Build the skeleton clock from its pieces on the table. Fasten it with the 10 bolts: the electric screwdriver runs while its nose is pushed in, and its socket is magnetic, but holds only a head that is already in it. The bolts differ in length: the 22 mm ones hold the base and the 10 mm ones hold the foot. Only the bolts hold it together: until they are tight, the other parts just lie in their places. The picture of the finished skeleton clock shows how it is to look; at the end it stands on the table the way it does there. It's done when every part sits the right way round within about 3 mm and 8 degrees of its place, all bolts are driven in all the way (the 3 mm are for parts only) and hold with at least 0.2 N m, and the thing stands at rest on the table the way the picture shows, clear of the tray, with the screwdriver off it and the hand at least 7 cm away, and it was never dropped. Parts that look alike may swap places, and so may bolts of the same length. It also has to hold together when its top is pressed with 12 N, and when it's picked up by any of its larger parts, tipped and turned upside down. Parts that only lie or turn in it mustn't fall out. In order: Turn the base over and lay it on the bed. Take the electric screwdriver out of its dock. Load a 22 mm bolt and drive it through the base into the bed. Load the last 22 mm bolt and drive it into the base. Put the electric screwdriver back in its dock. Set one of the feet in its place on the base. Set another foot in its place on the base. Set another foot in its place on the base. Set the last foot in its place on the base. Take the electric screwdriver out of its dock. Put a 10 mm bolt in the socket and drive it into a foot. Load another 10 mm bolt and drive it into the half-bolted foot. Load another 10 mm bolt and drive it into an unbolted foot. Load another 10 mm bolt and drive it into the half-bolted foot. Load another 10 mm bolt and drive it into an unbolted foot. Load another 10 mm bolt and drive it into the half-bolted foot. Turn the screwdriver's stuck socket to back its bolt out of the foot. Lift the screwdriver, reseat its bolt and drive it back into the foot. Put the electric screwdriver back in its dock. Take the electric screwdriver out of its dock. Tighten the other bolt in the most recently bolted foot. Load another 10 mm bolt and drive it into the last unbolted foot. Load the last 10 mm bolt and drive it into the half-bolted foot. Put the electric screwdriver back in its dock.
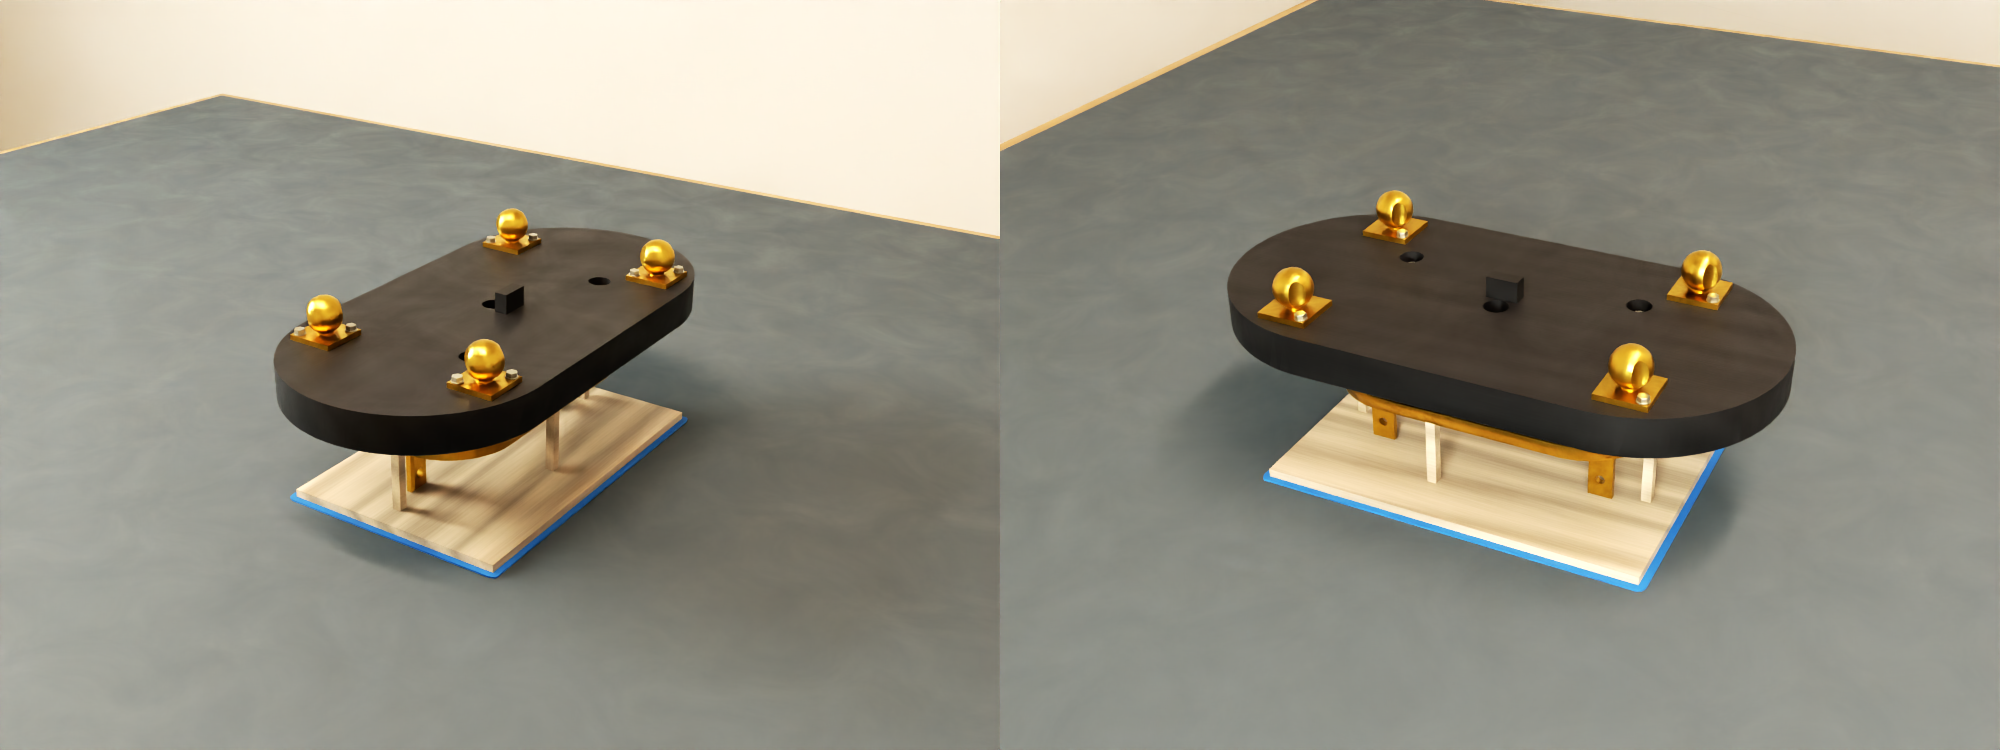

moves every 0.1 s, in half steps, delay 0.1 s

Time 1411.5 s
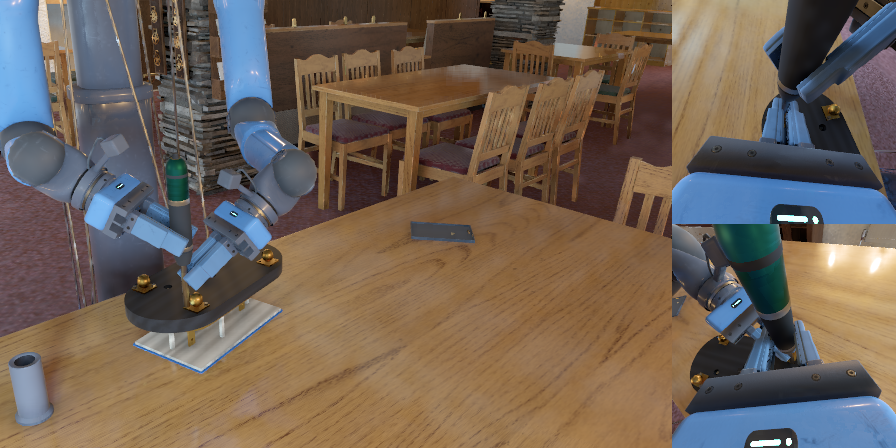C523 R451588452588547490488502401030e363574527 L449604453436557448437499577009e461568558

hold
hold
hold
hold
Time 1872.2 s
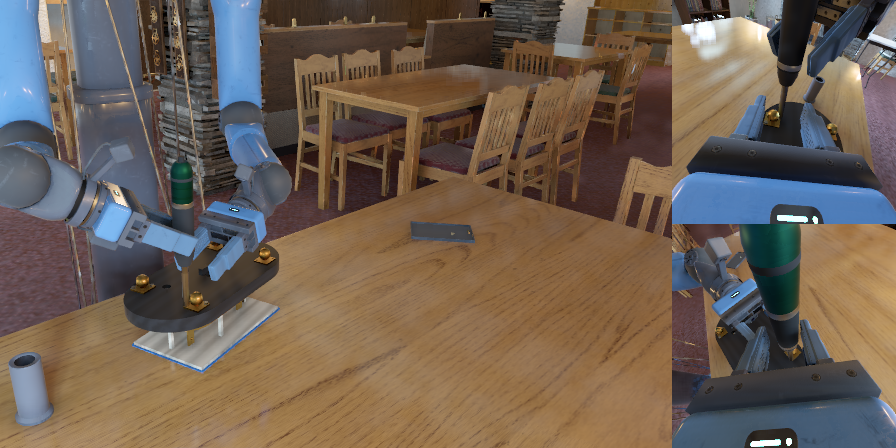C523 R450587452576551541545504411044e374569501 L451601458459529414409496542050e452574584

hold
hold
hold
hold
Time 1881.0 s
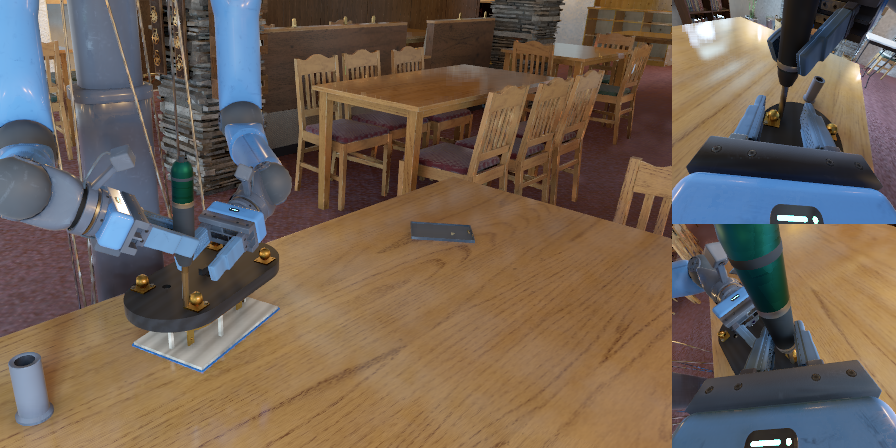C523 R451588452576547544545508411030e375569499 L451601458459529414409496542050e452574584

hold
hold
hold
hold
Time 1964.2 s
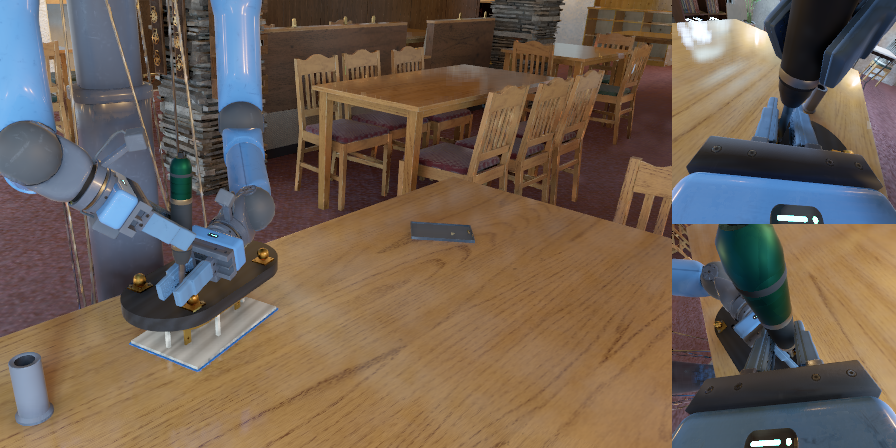C523 R450587454570561538545504411030e375569502 L444606446457525413410492542020e454573573

L509494517500500500508
L511494519
L511494519500500500505
L511496521
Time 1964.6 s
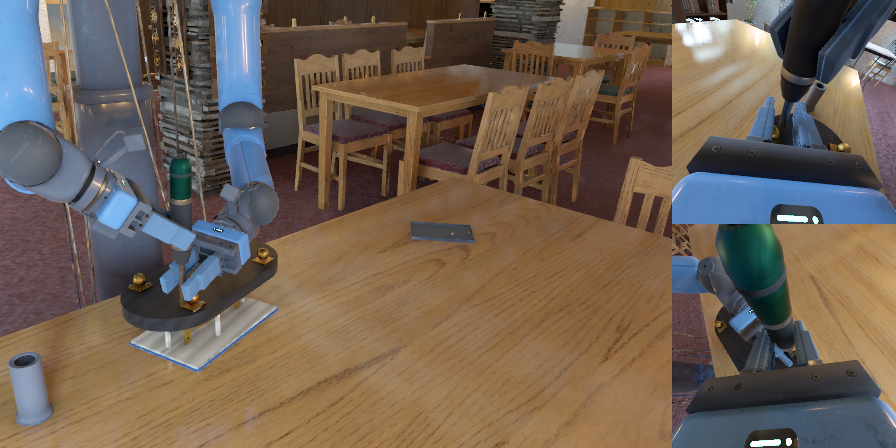C523 R450587454570561538545503411029e375569502 L445605449457526413410492542033e454573576

L512494523500500500510
L512492528
L513488532498500500507
L515488532
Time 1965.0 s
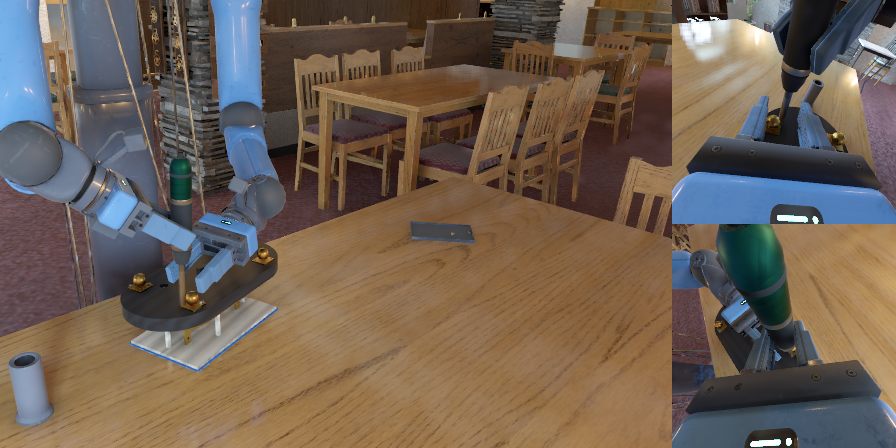C523 R450587454570561538545503411029e375569502 L448604455457526413410493542049e453574580

L514490528
L509494517
L503496506
hold
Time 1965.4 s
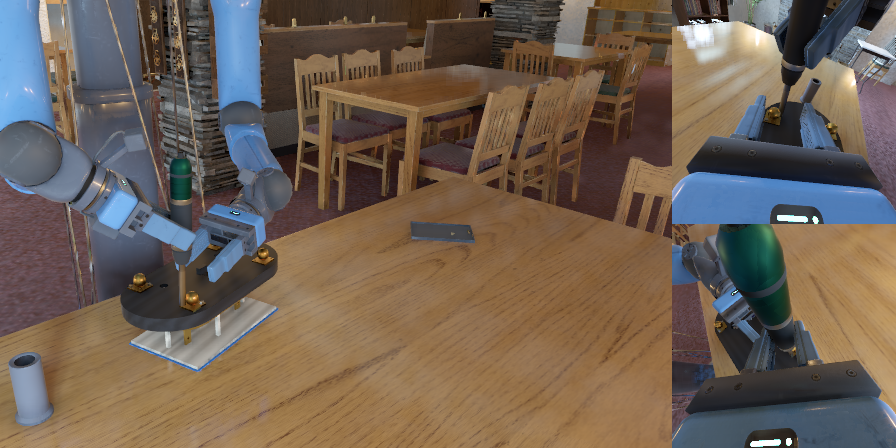C523 R450587454570561538545504411030e375569502 L450602459457525413410493542050e452574585

hold
hold
hold
hold
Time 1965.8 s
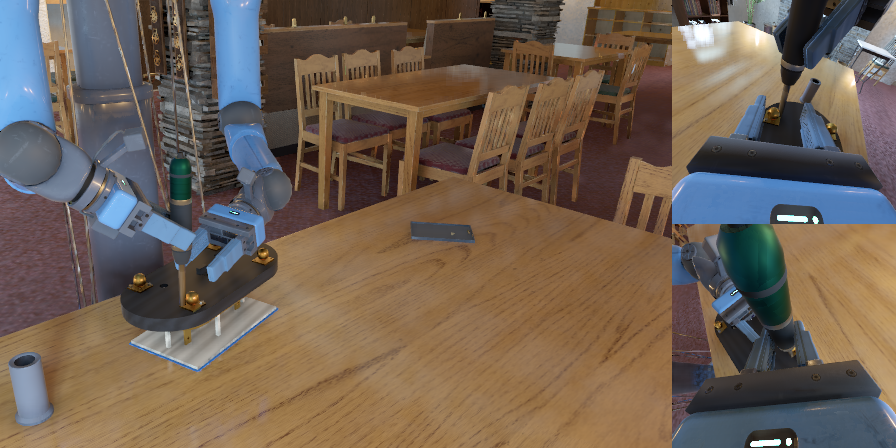C523 R450586454570561537545504411030e375569502 L450602459457525413410493542050e452574585

hold
hold
R502500502498500498500
R502500500500500500500
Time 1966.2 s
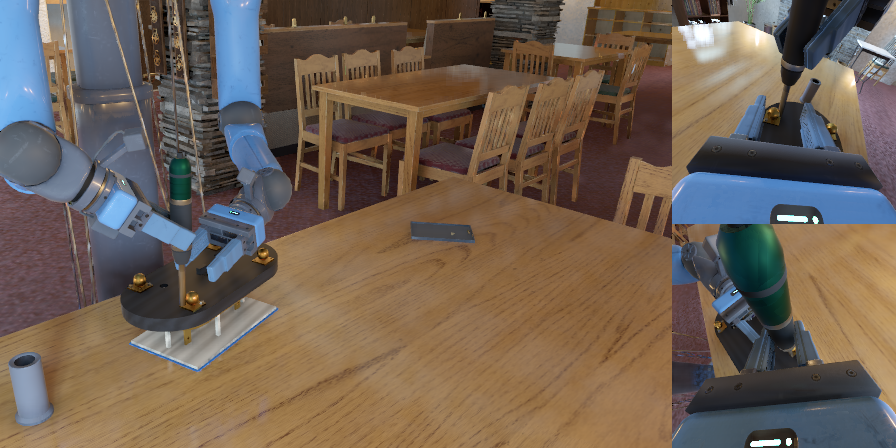C523 R449586453570561538545504411030e375570502 L450602459457525413410493542050e452574585

R502500498502498502500
R500502498502498502516
R500500498
hold
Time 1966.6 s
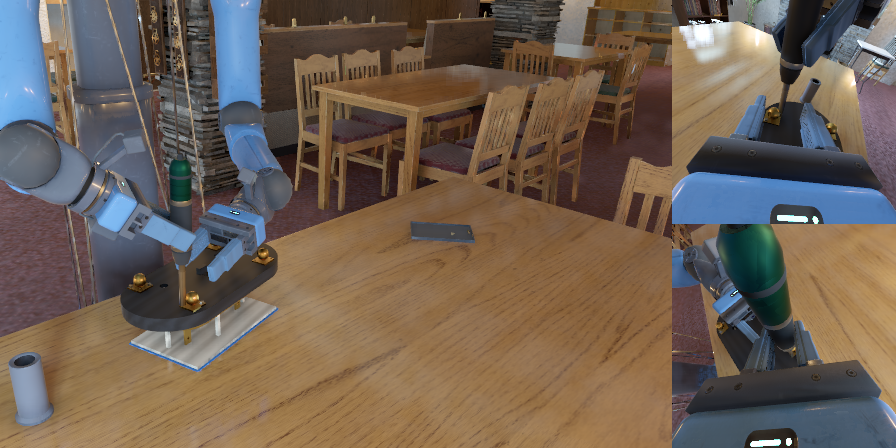C523 R450586453569560540545506411030e376569500 L450602460457525413410493542050e452574585

hold
hold
R500500500
hold
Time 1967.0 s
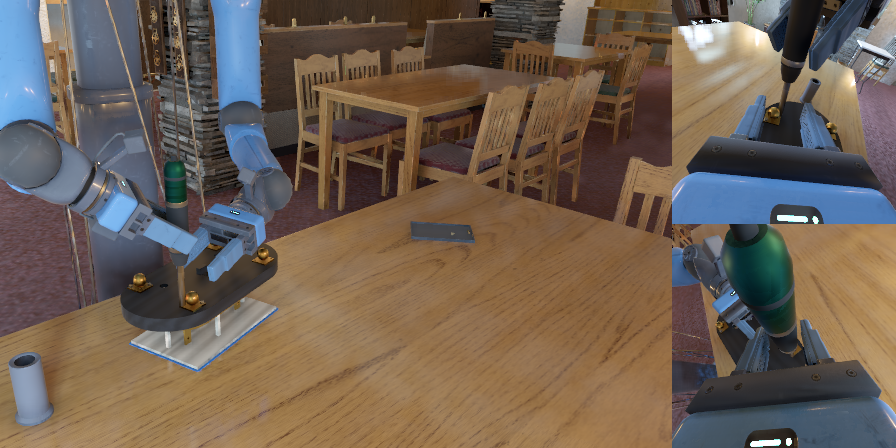C523 R450587453569561540546506411045e376569500 L450602460457525413410493542050e452574585

hold
hold
R500502500503502495500
R502504500506502489500
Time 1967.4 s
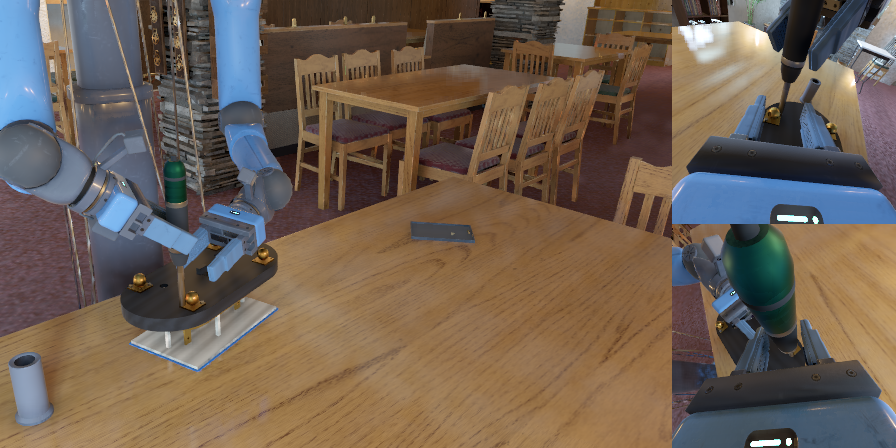C523 R450587453569560539545506411045e376569500 L450602460457525413410493542050e452574585

R502506502508502485500
R502506502506502487500
R502502502503500491500
R500500502502500498500
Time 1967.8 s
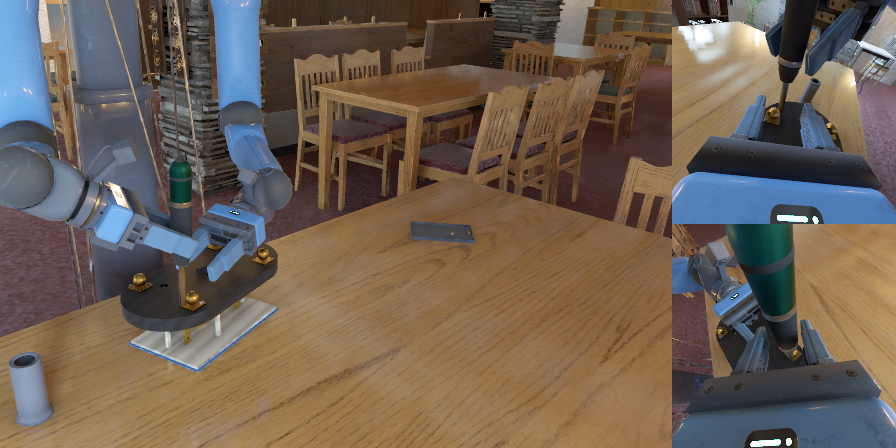C523 R450588453575552541545506411045e374569501 L450602459457525413410493542050e452574585

hold
R500500500
hold
hold
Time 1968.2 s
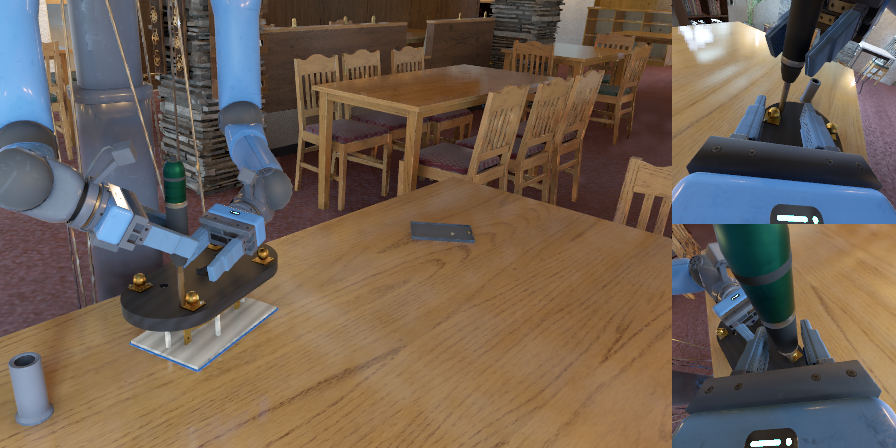C523 R450588453575551541545506411045e374569501 L450602460457525413410493542050e452574585

hold
hold
hold
hold
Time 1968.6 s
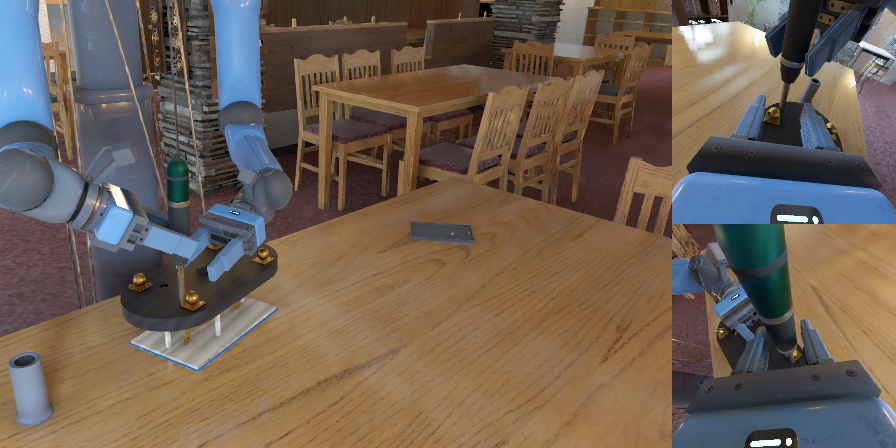C523 R450588453575551541545506411045e374569501 L450602460457525413410493542050e452574585

hold
hold
hold
hold
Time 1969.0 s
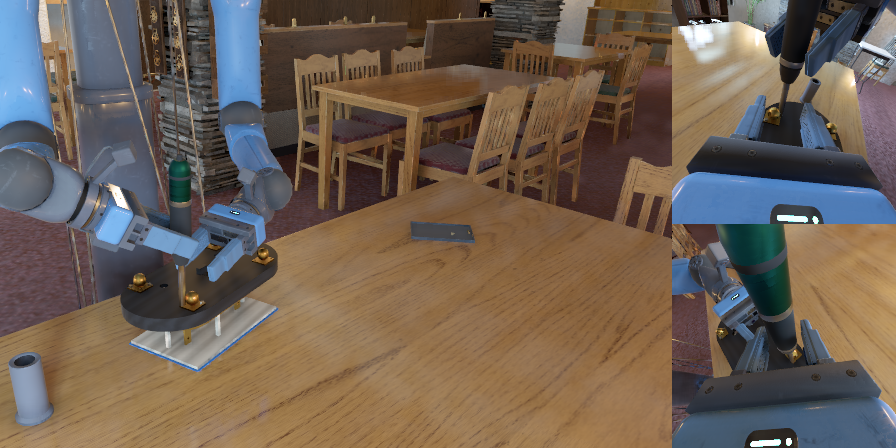C523 R450588453575551541545506411045e374569501 L450602460457525413410493542050e452574585

hold
hold
hold
hold
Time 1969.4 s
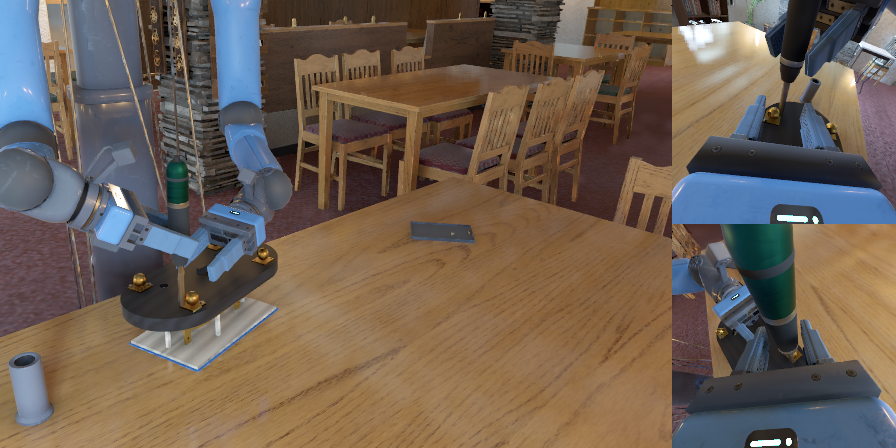C523 R450588453575551541545506411045e374569501 L450602460457525413410493542050e452574585

hold
hold
hold
hold
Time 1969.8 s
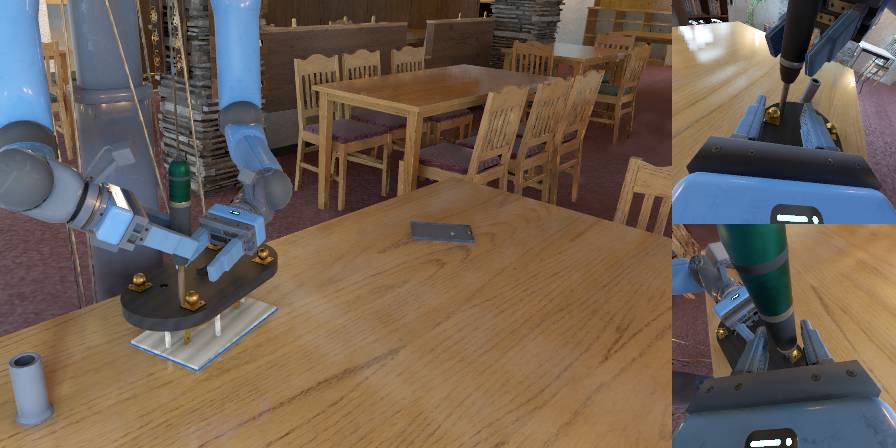C523 R450588453575551541545506411045e374569501 L450602460457525413410493542050e452574585

hold
hold
hold
hold
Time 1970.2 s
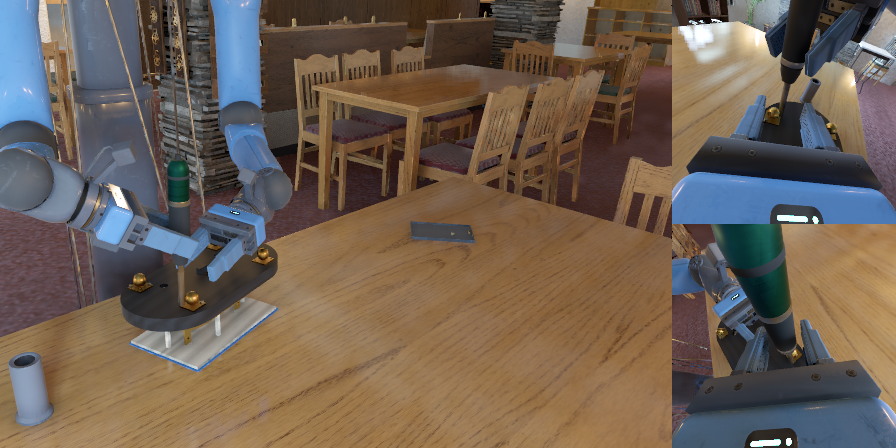C523 R450588453575551541545506411045e374569501 L450602460457525413410493542050e452574585

hold
hold
hold
hold
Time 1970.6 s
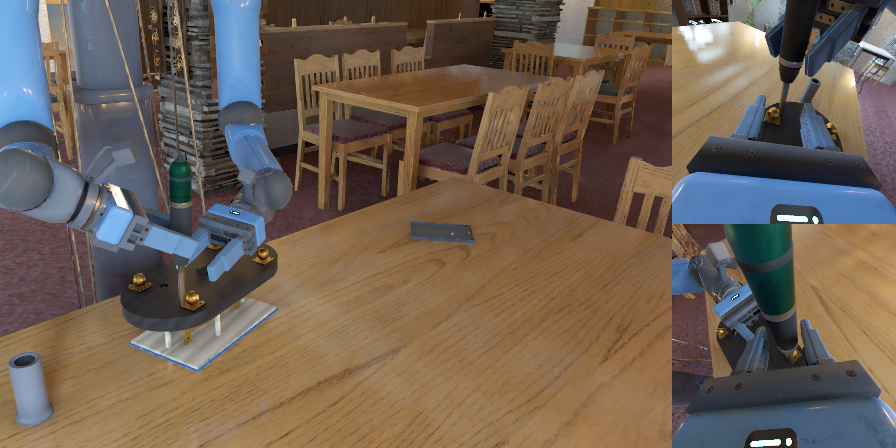C523 R450588453575551541545506411045e374569501 L450602460457525413410493542050e452574585

hold
hold
hold
hold
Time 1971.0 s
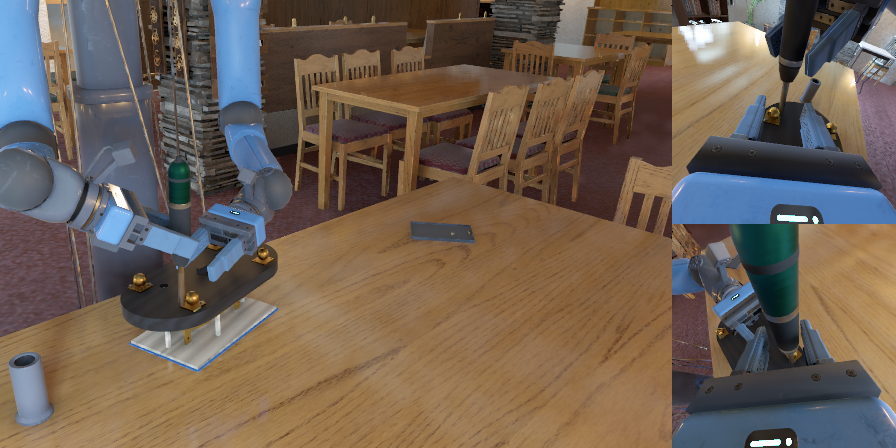C523 R450588453575551541545506411045e374569501 L450602460457525413410493542050e452574585

hold
hold
hold
hold
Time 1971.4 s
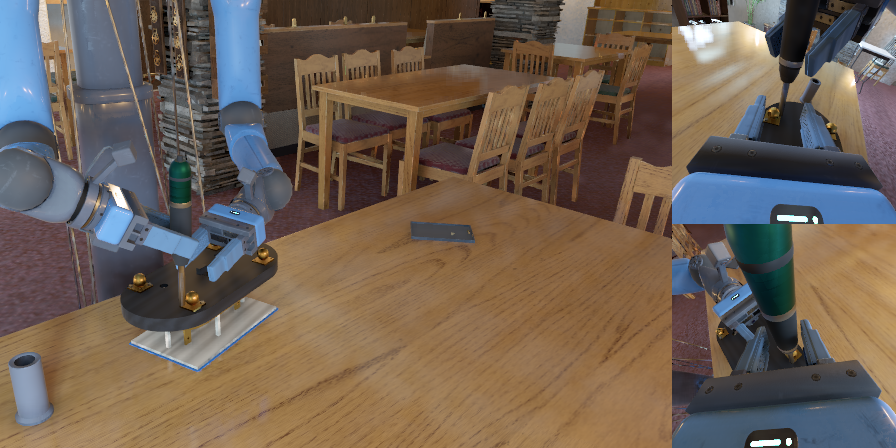C523 R450588453575551541545506411045e374569501 L450602460457525413410493542050e452574585

hold
hold
hold
hold
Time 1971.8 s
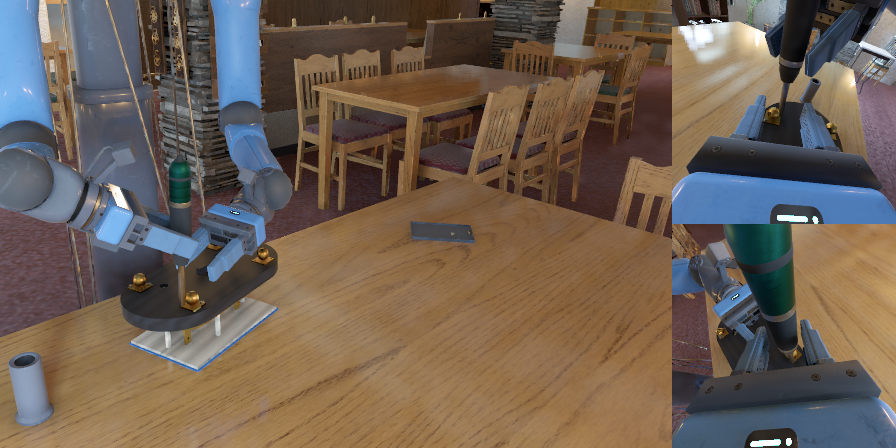C523 R450588453575551541545506411045e374569501 L450602460457525413410493542050e452574585

hold
hold
hold
hold
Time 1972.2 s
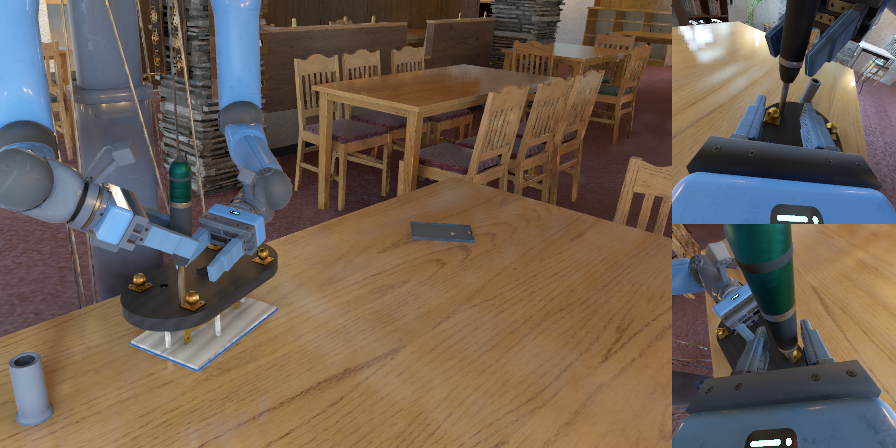C523 R450588453575551541545506411045e374569501 L450602460457525413410493542050e452574585

hold
hold
hold
hold
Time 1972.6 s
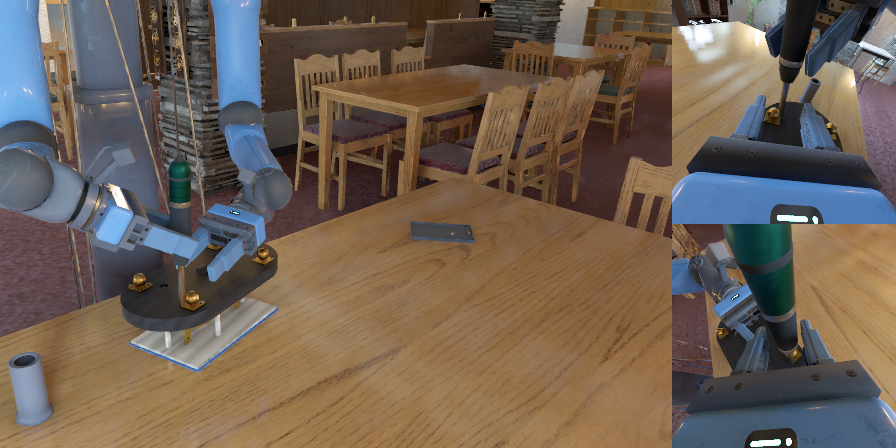C523 R450588453575551541545506411045e374569501 L450602460457525413410493542050e452574585

hold
hold
hold
hold
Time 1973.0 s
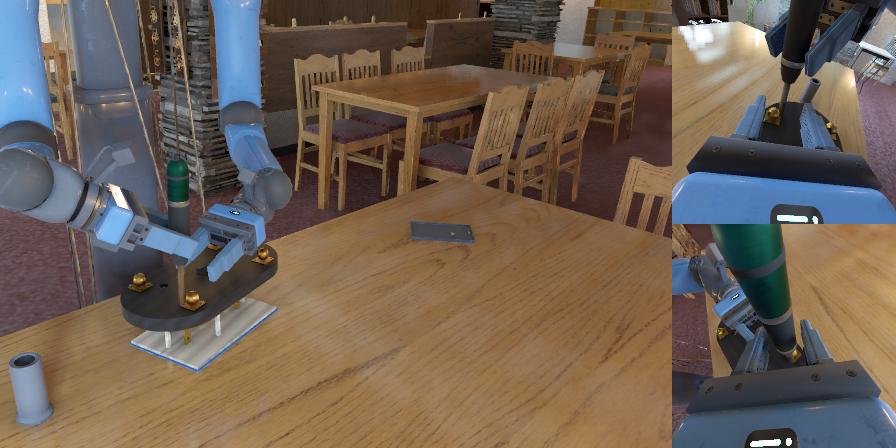C523 R450588453575551541545506411045e374569501 L450602460457525413410493542050e452574585

hold
hold
hold
hold
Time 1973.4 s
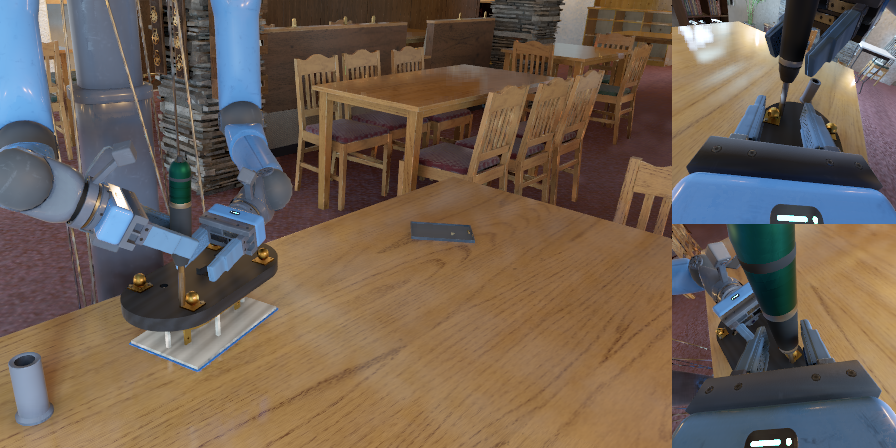C523 R450588453575551541545506411045e374569501 L450602460457525413410493542050e452574585

hold
hold
hold
hold
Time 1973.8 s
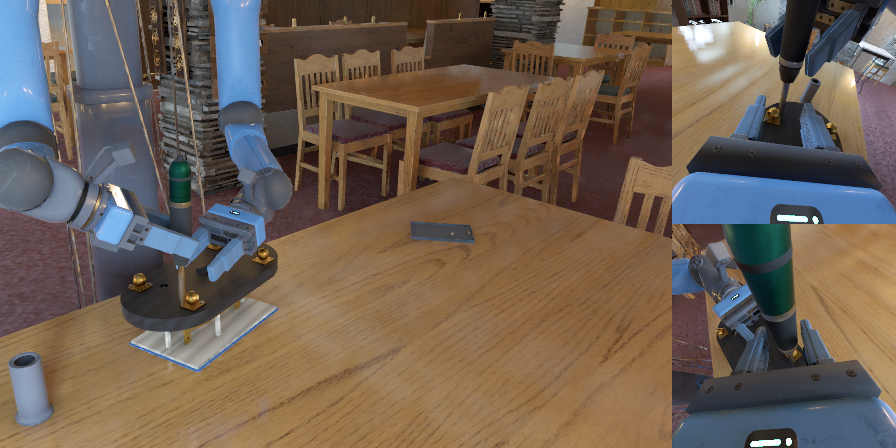C523 R450588453575551541545506411045e374569501 L450602460457525413410493542050e452574585

hold
hold
hold
hold
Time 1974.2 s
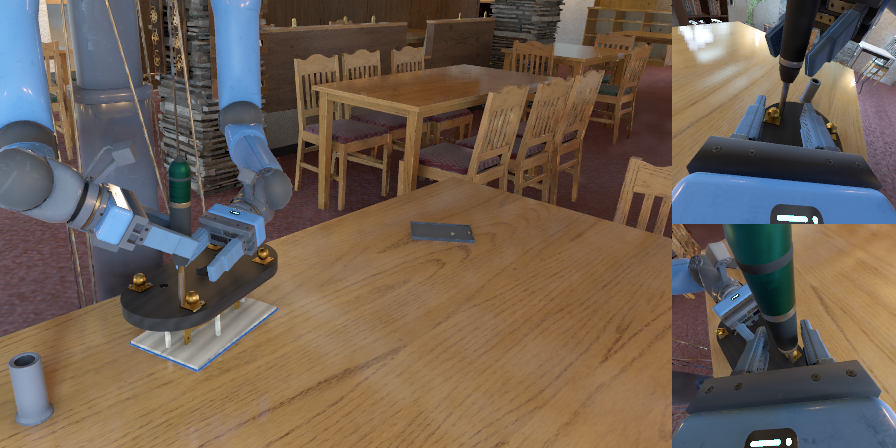C523 R450588453575551541545506411045e374569501 L450602460457525413410493542050e452574585

hold
hold
hold
hold
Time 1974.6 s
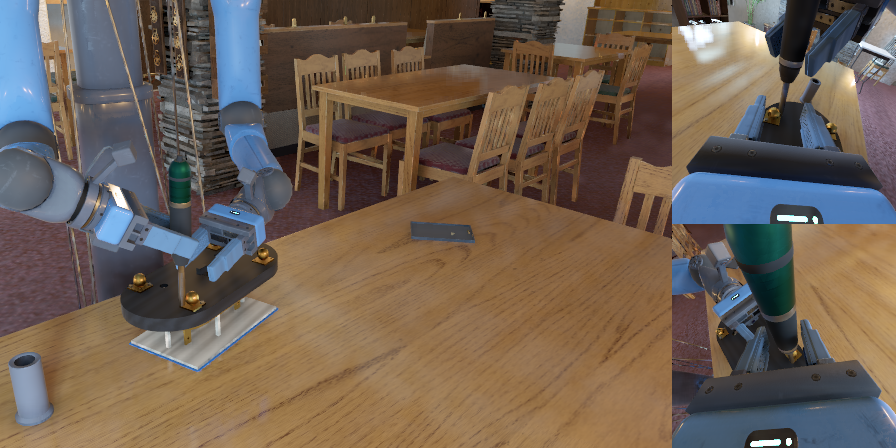C523 R450588453575551541545506411045e374569501 L450602460457525413410493542050e452574585

hold
hold
hold
hold
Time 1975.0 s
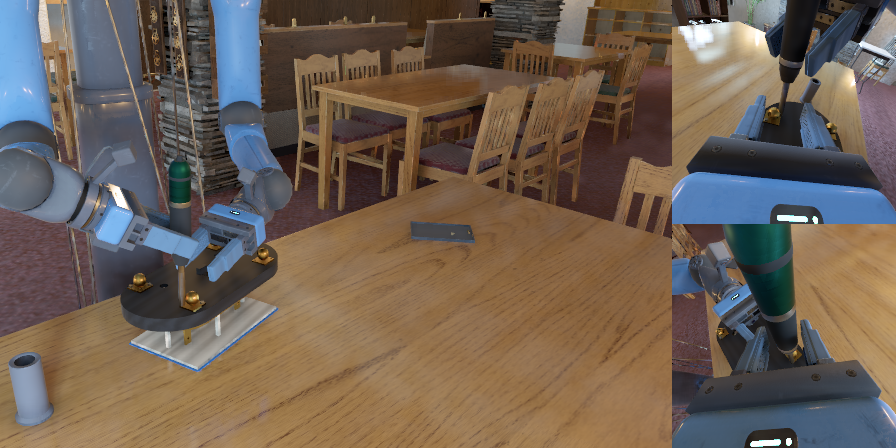C523 R450588453575551541545506411045e374569501 L450602460457525413410493542050e452574585

hold
hold
hold
hold
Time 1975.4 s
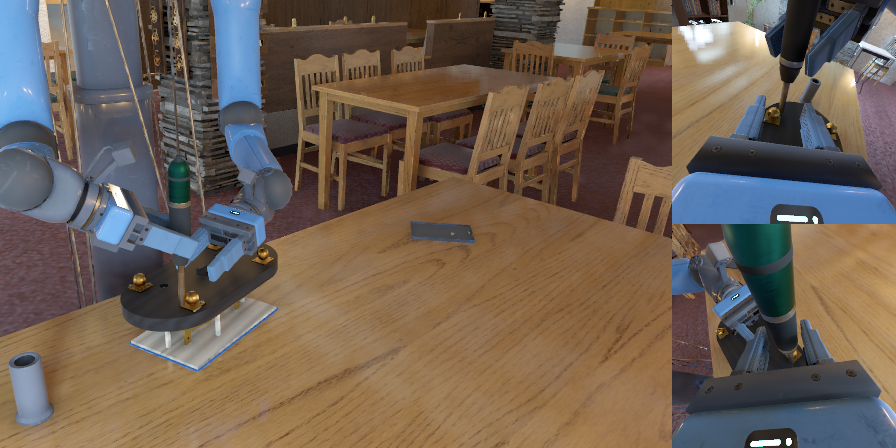C523 R450588453575551541545506411045e374569501 L450602460457525413410493542050e452574585

hold
hold
hold
hold
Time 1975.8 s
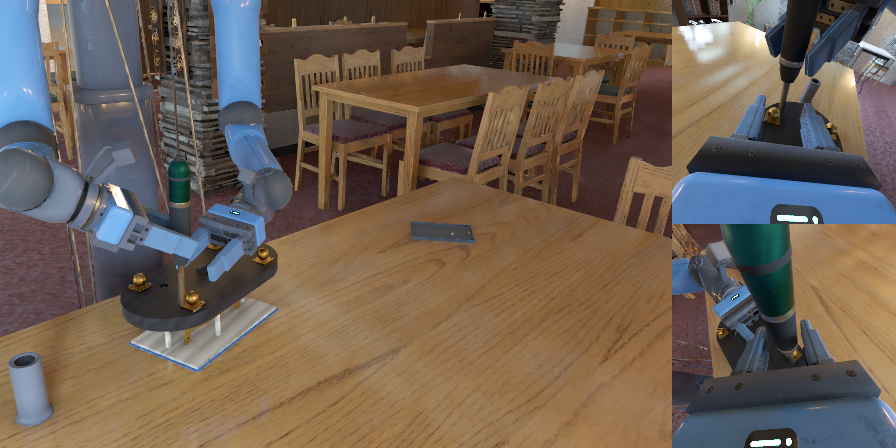C523 R450588453575551541545506411045e374569501 L450602460457525413410493542050e452574585

hold
hold
hold
hold
